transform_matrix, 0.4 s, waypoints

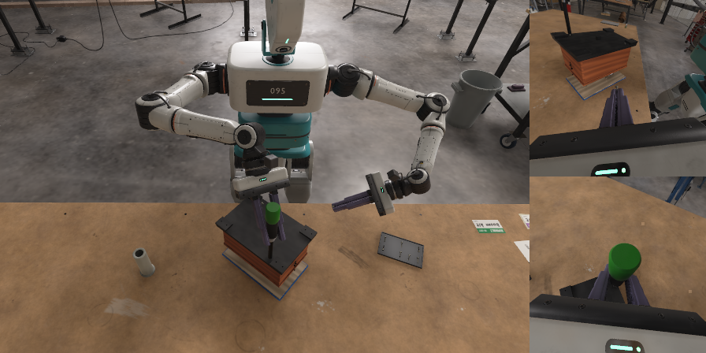R 630 -23 1067, 61 23 -76, 35 -94 0, 30. L 421 193 925, 2 -89 -46, -95 -16 28, 2. Base. Camera 1087 -64 1767, -69 2 -72, 1 100 2
right matrix: 0.708 0.352 0.612 0.630 0.267 -0.936 0.229 -0.023 0.654 0.002 -0.757 1.067; gripper: 0.030
left matrix: 0.320 -0.947 0.020 0.421 -0.431 -0.165 -0.887 0.193 0.844 0.275 -0.461 0.925; gripper: 0.002
base: 0.000 0.000 0.000

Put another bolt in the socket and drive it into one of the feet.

right matrix: 0.710 0.351 0.610 0.631 0.265 -0.936 0.230 -0.023 0.652 -0.002 -0.758 1.059; gripper: 0.000
left matrix: 0.057 -0.998 0.007 0.408 -0.164 -0.016 -0.986 0.111 0.985 0.055 -0.164 0.963; gripper: 0.000
